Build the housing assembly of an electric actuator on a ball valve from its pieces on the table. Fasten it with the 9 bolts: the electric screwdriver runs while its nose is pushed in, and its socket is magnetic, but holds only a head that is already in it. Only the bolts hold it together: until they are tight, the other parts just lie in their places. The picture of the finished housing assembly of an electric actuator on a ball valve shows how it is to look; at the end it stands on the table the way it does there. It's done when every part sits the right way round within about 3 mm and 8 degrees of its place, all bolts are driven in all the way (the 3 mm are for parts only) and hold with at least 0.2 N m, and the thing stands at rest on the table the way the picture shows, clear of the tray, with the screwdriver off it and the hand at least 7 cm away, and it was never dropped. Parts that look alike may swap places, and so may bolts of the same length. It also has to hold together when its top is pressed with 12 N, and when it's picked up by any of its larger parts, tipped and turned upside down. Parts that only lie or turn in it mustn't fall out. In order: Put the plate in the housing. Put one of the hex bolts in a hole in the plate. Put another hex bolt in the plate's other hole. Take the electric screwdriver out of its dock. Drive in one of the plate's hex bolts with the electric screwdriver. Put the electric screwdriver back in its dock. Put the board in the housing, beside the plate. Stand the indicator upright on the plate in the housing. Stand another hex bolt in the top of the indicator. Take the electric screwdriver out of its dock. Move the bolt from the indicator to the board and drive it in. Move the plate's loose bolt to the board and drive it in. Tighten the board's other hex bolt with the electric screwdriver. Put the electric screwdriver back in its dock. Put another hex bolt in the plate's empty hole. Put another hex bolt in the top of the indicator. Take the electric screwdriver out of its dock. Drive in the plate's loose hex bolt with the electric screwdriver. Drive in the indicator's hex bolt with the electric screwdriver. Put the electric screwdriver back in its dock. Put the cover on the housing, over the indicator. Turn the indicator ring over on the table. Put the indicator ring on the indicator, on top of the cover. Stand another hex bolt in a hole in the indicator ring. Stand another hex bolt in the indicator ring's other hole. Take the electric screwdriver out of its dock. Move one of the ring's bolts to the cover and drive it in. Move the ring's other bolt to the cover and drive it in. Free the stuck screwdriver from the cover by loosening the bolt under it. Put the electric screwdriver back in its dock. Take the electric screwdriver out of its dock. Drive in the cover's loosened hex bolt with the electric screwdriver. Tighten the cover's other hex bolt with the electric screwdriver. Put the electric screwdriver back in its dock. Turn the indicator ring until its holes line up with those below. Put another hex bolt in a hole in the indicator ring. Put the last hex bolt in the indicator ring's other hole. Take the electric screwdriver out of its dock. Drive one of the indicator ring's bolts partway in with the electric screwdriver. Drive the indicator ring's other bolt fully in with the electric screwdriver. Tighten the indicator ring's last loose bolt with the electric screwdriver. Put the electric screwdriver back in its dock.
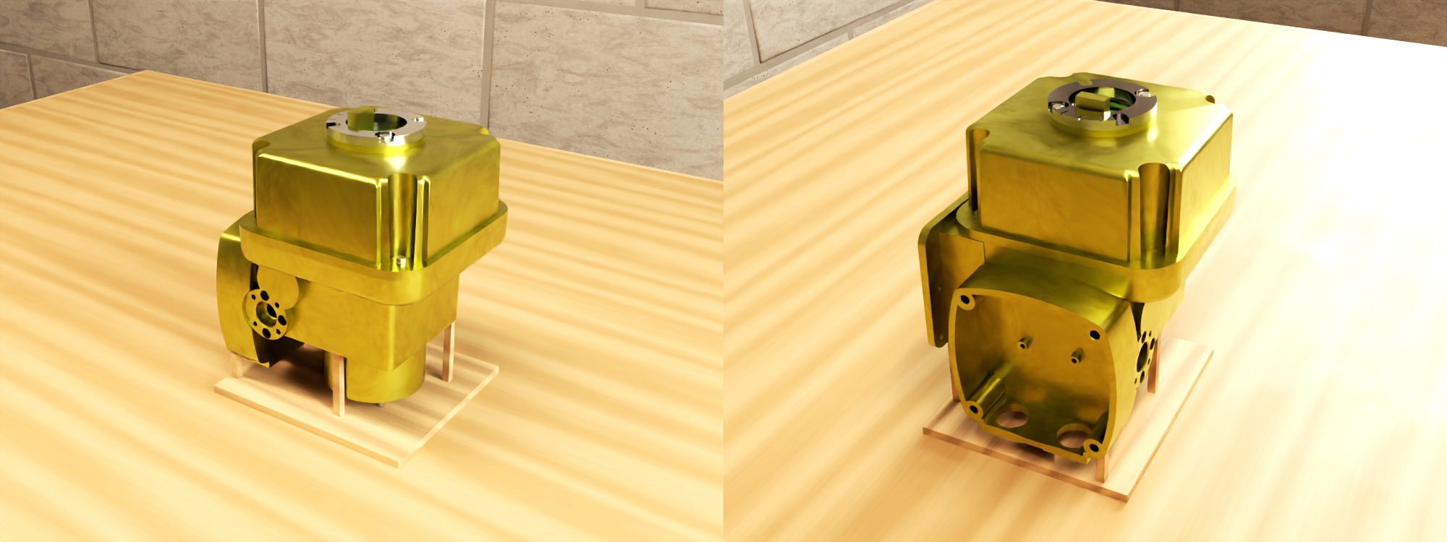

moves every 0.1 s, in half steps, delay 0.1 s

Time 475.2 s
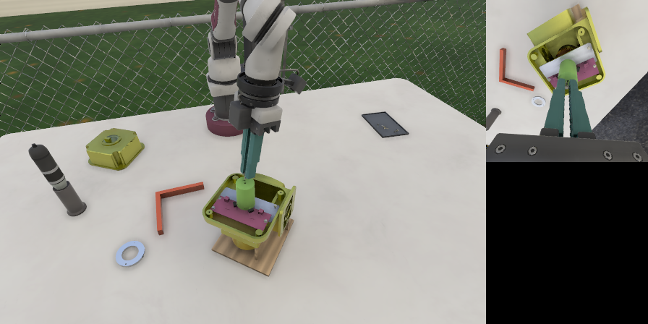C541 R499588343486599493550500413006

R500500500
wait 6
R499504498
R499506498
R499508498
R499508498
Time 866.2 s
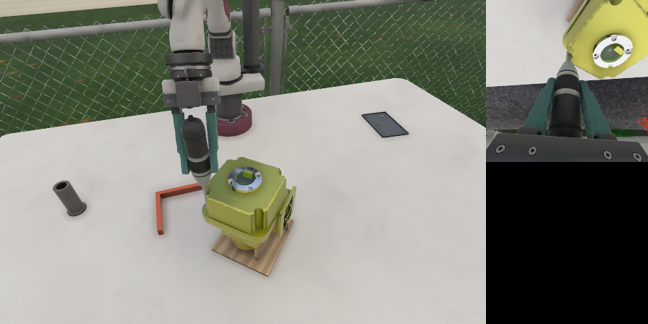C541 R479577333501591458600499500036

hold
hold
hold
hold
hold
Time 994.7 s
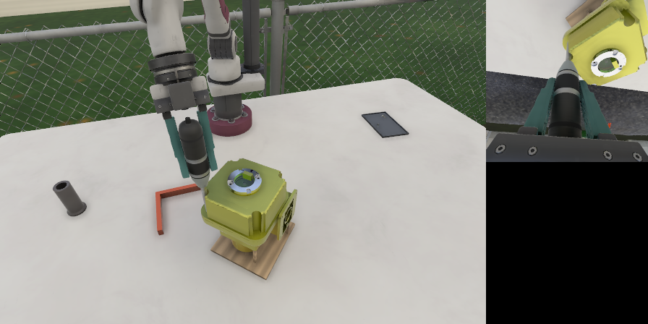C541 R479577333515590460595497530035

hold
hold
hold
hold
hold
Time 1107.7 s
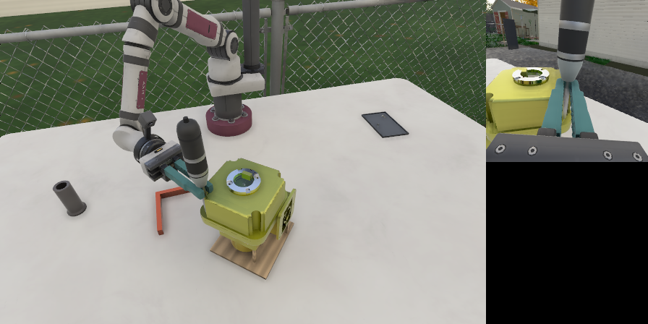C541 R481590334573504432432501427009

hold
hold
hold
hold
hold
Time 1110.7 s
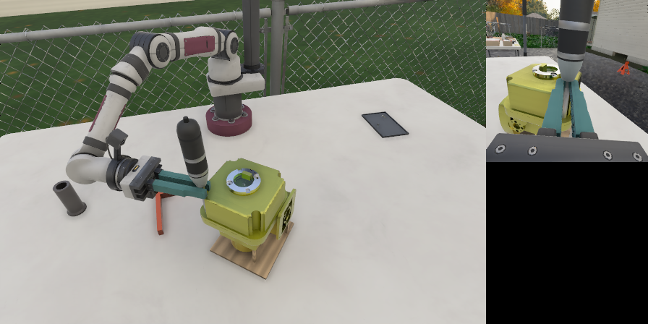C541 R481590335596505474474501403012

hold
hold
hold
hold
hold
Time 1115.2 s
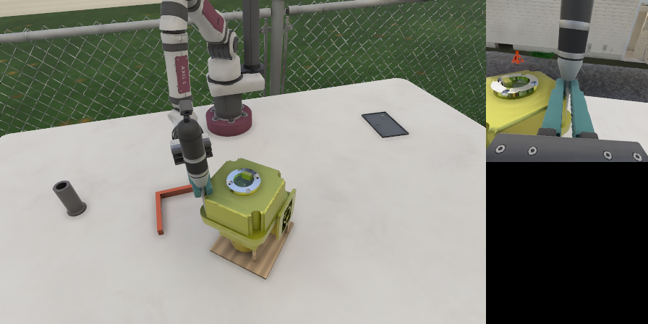C541 R479590333529505404404501472010

hold
hold
hold
hold
hold
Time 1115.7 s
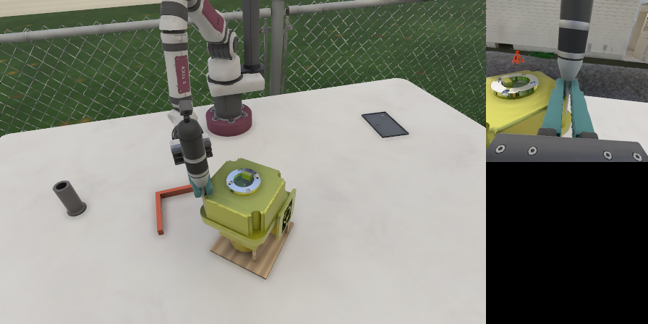C541 R479590333529505404404501471009

R500500500499496503500
R502500499498486501500
R502500499498476501500
R500500500499472503500
R500500500501472502500
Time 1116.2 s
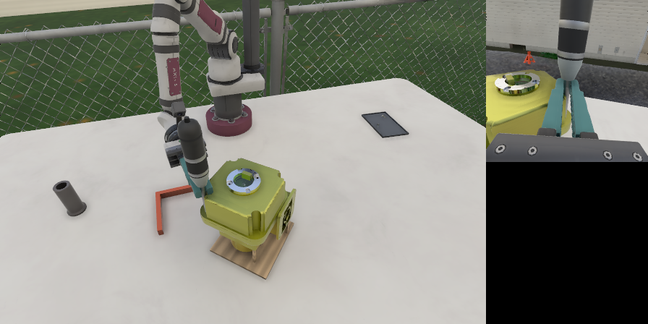C541 R480590333543504410410501457010

R500500500501474502500
R502500499499474503500
R502500499498472501500
R502500499498472501500
R500500500498474501500
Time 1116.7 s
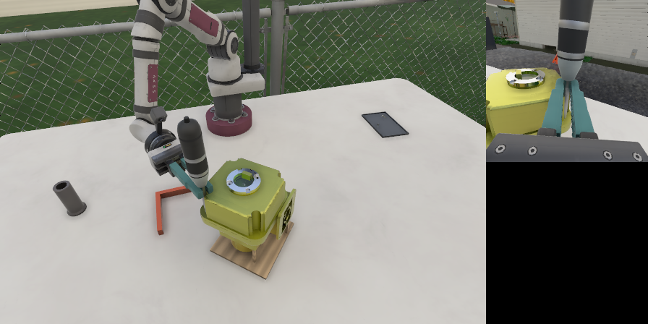C541 R480590334566504425425502434009

R499500498499478503500
hold
hold
hold
hold
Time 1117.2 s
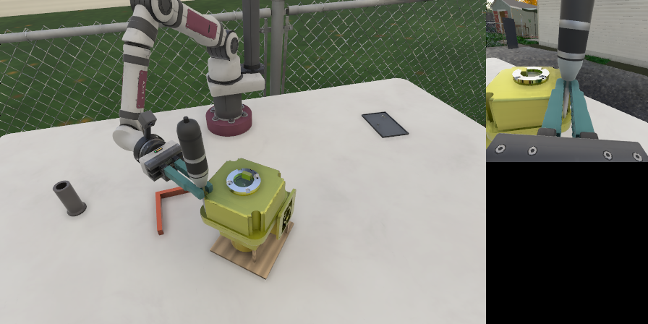C541 R480590334573505432432501427009

hold
hold
hold
hold
hold
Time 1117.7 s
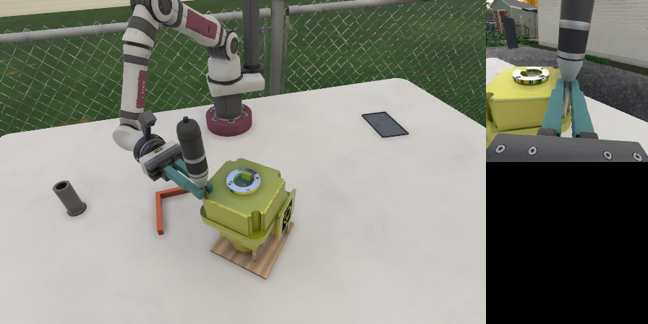C541 R480590334573505432432501427009

hold
R499498498498500501500
R499500498498492501500
R499500498498482501500
R500500500498476501500
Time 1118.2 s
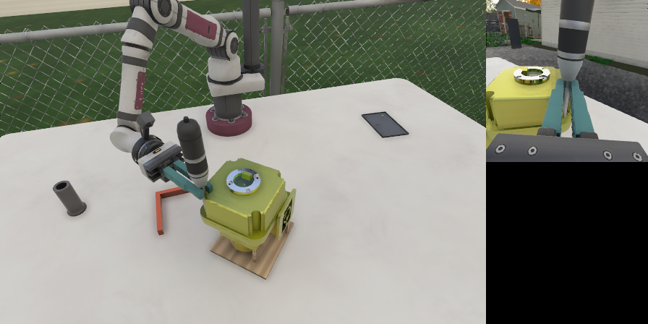C541 R481590334578505437437501422009

R500500500498476501500
R500500500498476501500
R500500500498476501500
R500500500498476501500
R500498500497476499500
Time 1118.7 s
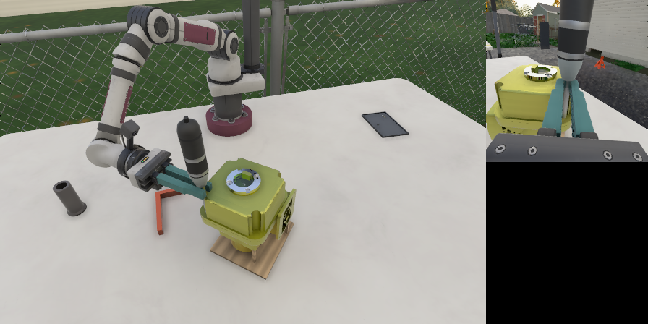C541 R481590334591505458458501409009

R500498500498474501500
R498498501498476501500
R497500499497484499500
hold
hold
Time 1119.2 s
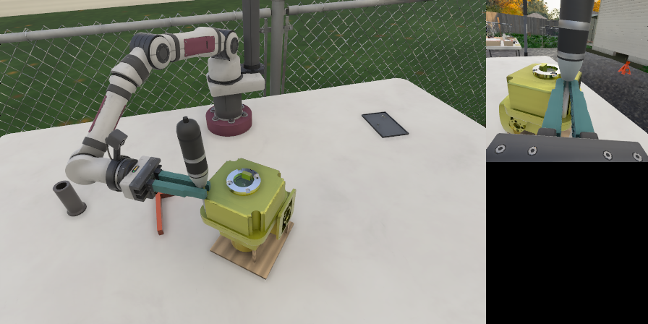C541 R481590335597504475475501403009

hold
hold
hold
hold
hold
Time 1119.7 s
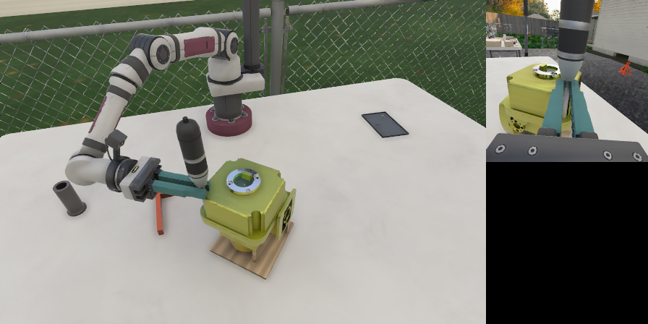C541 R481590335597504474474501403009

hold
hold
hold
R499500498498500501514
R499500498498500501513
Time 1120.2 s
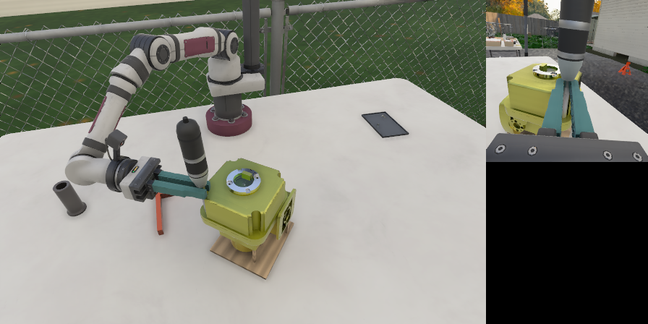C541 R481590335597505475475501403009

hold
hold
R500500500500502500500
hold
hold
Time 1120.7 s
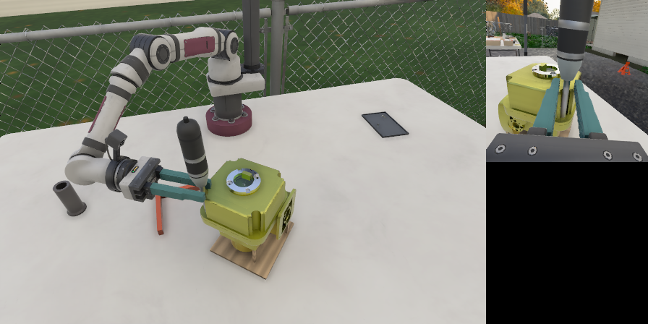C541 R481590335596505474474500404022

hold
hold
hold
R500498500500508500500
R501498497500524500500
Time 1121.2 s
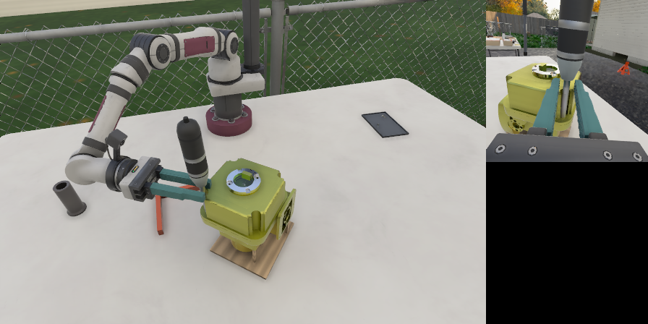C541 R481590335596505472472500404022

R501498497500536500500
R499500498500538500500
R499500498500538500500
R499500498500538500500
R499500498500538500500
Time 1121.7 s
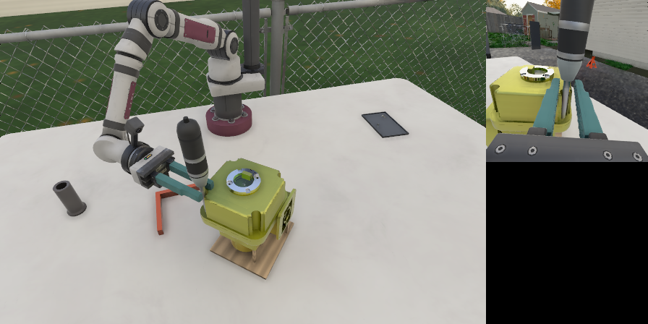C541 R480589334580504441441500420022

R498500496500538500500
R500500496500540500500
R499500498500538500500
R499500498502538499500
R499500498502540499500
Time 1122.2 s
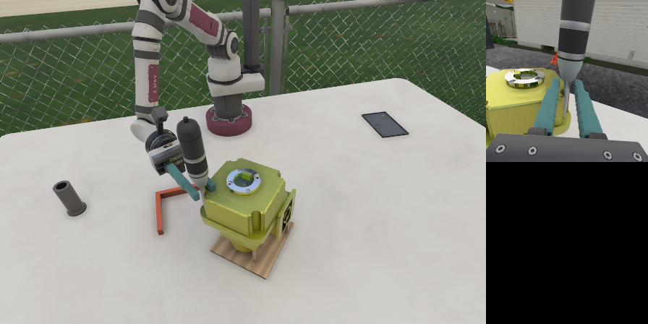C541 R480590333554504416416501446022

R499498498500540500500
R497498499500540500500
R497500499500530500500
hold
R499500498500504500500
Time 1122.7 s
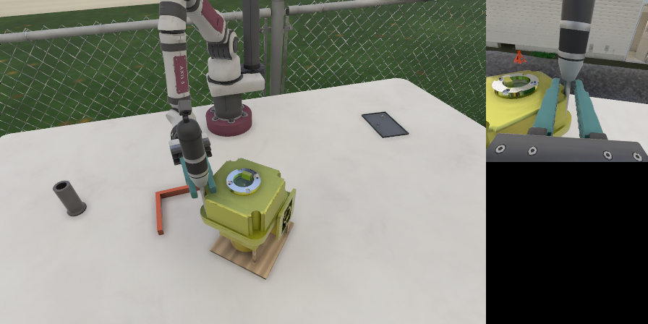C541 R479590333529504404404501471022

hold
R500500500
hold
hold
hold
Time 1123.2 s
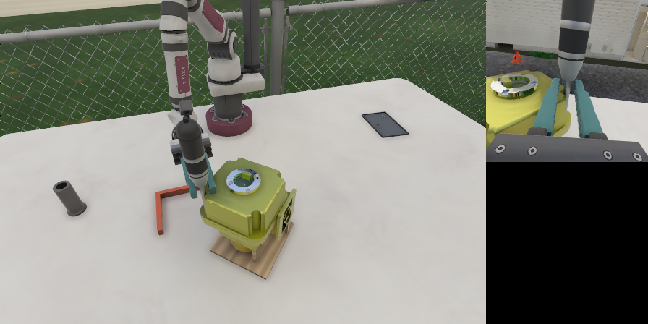C541 R479590333528505404404501472022

hold
hold
hold
hold
hold
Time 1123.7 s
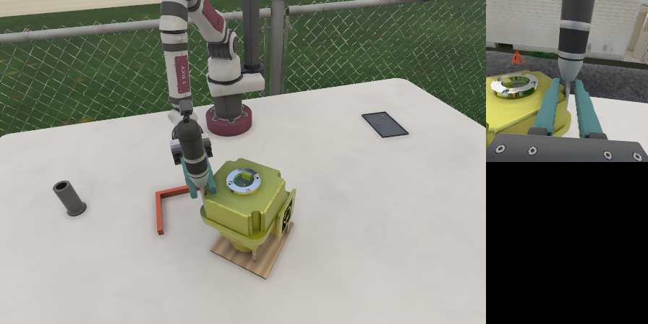C541 R479590333529505404404501471022

R500500500500500500478
hold
hold
hold
hold
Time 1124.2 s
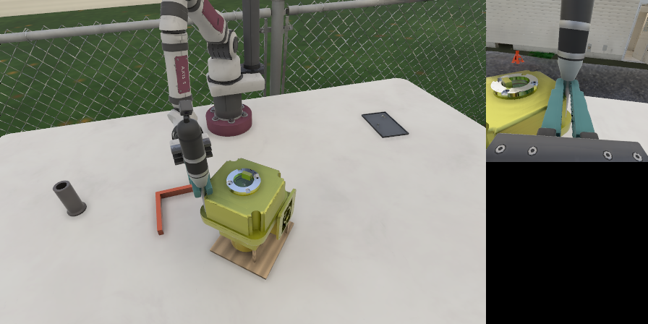C541 R479590333529504404404501471010

hold
hold
hold
hold
hold
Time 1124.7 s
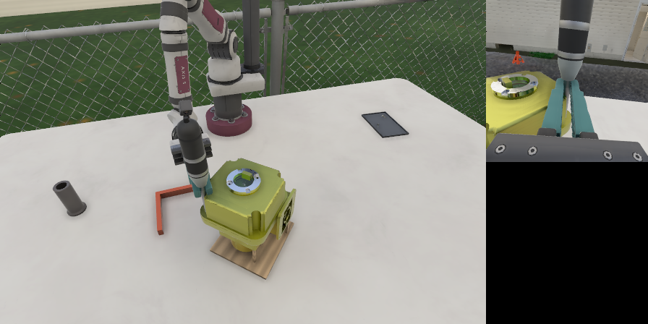C541 R479590333529504404404501471009

hold
R500500500499490503500
R502500499499478503500
R502500499501474502500
R502500499501474502500
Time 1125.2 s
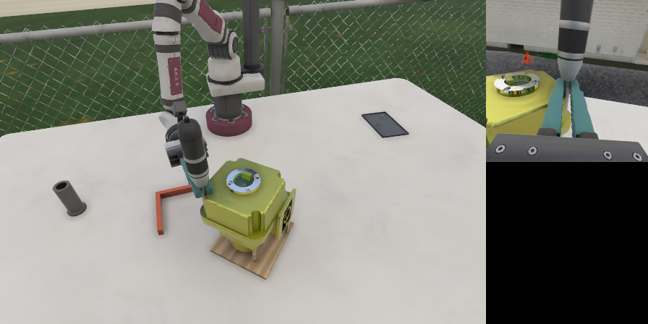C541 R480590333541504409409501459010

R502500499499472503500
R500500500498472501500
R500498500498474501500
R500498500499474503500
R500498500499474503500
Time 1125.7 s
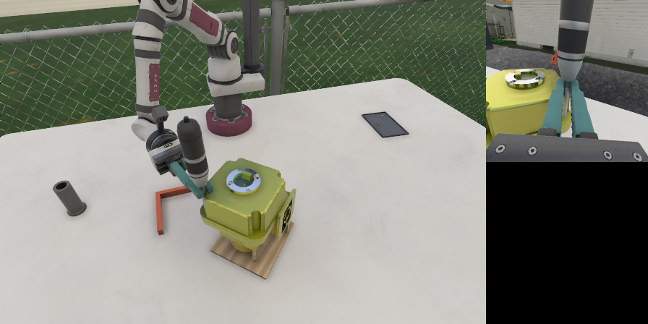C541 R480590333564505423423501436009

R500498500498476501500
R500498500498484501500
hold
R499498498
hold
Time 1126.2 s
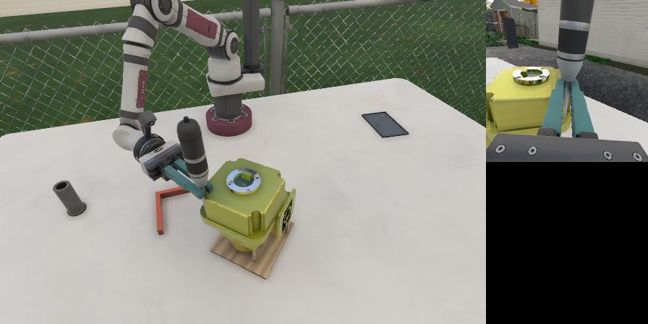C541 R480590334573505432432501427009

hold
hold
hold
hold
hold
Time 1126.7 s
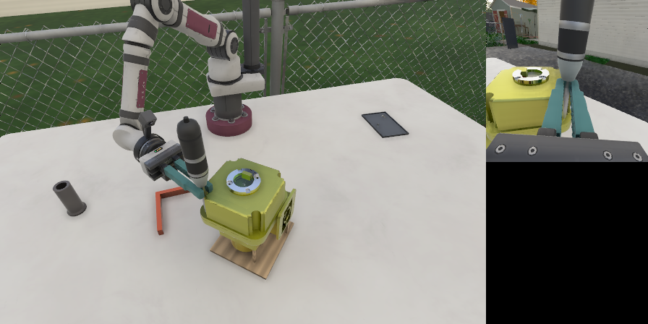C541 R480590334573505432432501427009

hold
hold
R499498498498494501500
R500498500498484501500
R500498500498476501500
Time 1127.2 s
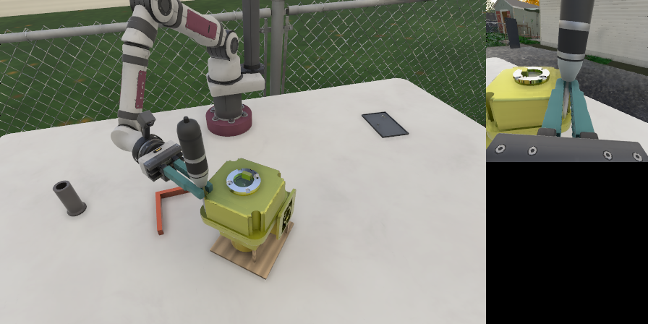C541 R480590334577505436436501423009

R500498500498476501500
R500500500497476499500
R500500500497476499500
R500500500498474501500
R500500500498476501500
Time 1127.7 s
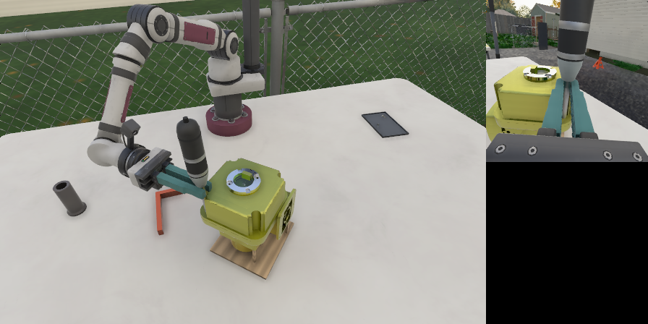C541 R481590334590505457457501410009

R500500500498476501500
R500500500497476499500
R500500500497480499500
hold
hold
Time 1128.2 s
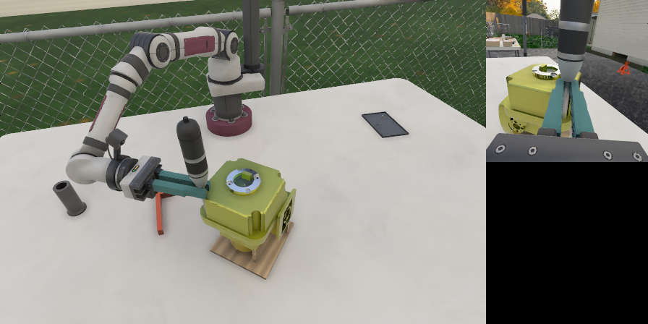C541 R481590335597504474474501403009

hold
hold
hold
hold
hold
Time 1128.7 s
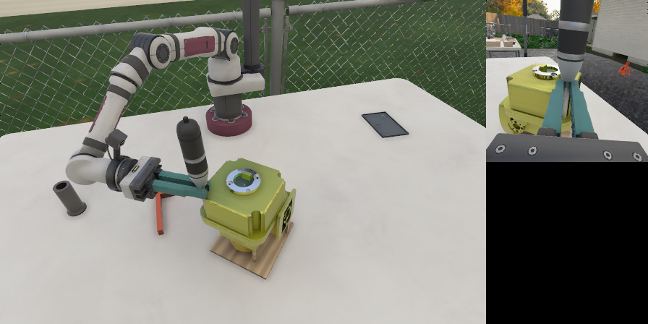C541 R481589335596504474474501404009

hold
hold
hold
R500500500498500501515
R500500500498500501513
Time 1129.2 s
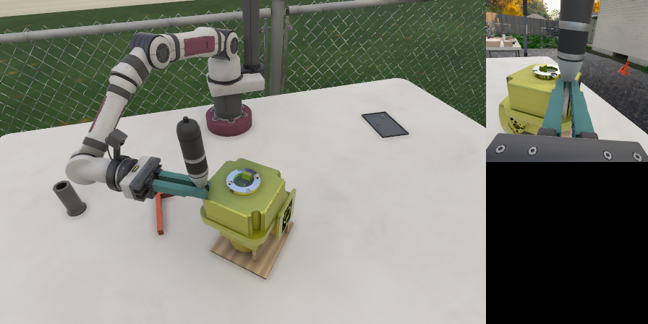C541 R481589335596504474474501404009

hold
hold
R500500500500500500500
hold
hold
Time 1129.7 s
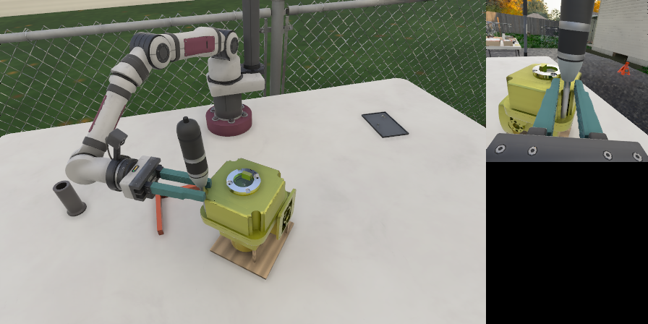C541 R481589335596504474474500404022

hold
hold
hold
hold
hold
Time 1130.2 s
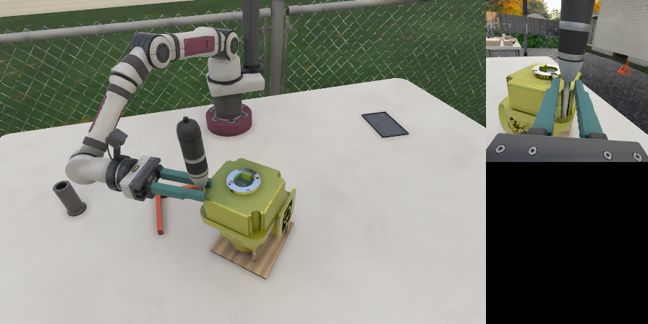C541 R481589335596504474474500404022

R499500498500504500500
R499500498500518500500
R501500497500530500500
R501500497500538500500
R500500496500540500500
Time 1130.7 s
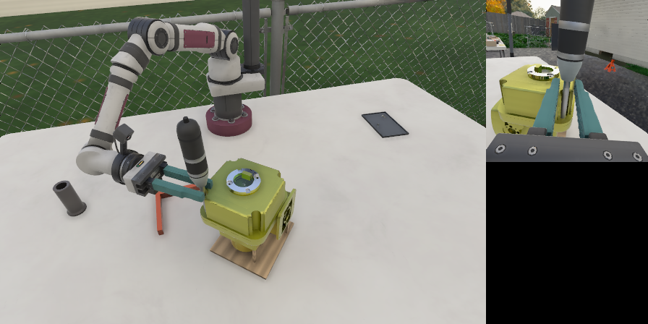C541 R481590334590504456456500410022

R498500496500540500500
R501500497500538500500
R501500497501538502500
R499500498501538502500
R497500499500538500500
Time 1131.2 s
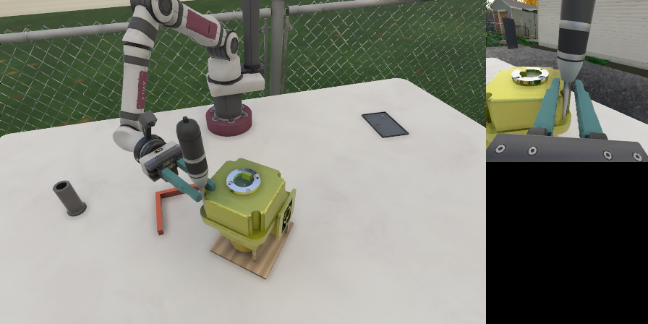C541 R480590333568504427427500432022

R499498498500538500500
R498498496500538500500
R498500496500540500500
R496500497500540500500
R497500499500536500500
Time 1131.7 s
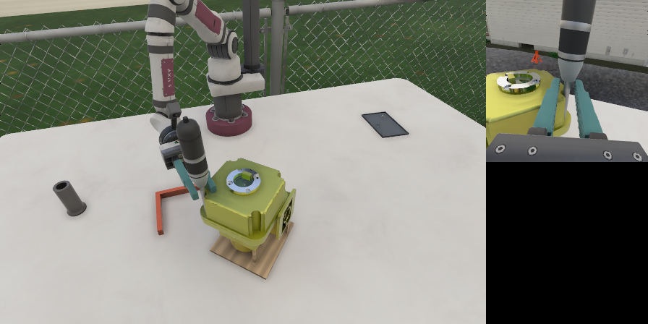C541 R479590333538505407407500462022

R498500501500522500500
R500500500
hold
hold
hold
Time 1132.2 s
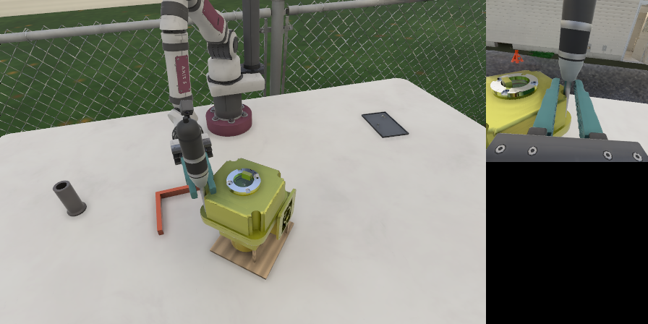C541 R479590333528505404404500472022

hold
hold
hold
hold
hold
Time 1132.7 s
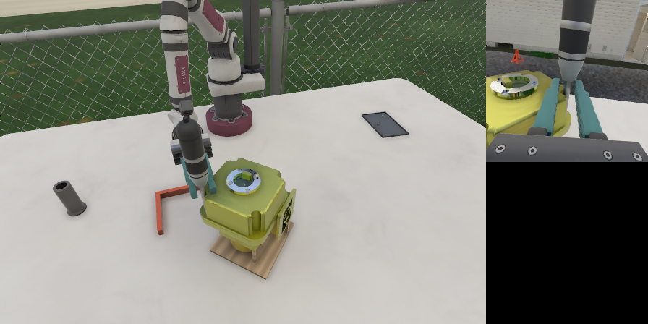C541 R479590333529505404404500471022

hold
hold
hold
hold
hold
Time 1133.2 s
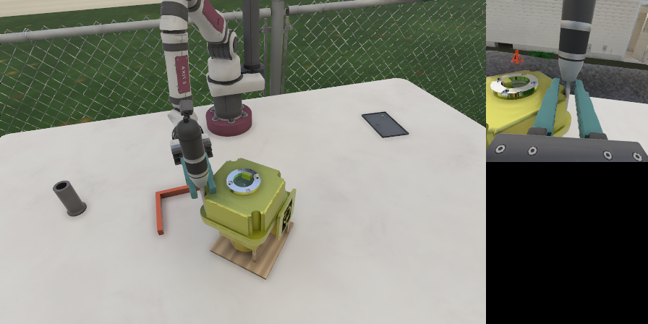C541 R479590333529505404404500471022

hold
hold
hold
hold
hold
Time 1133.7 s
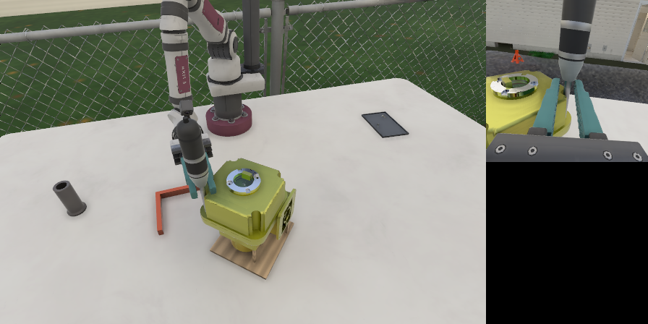C541 R479590333529505404404500471022

hold
hold
hold
hold
hold
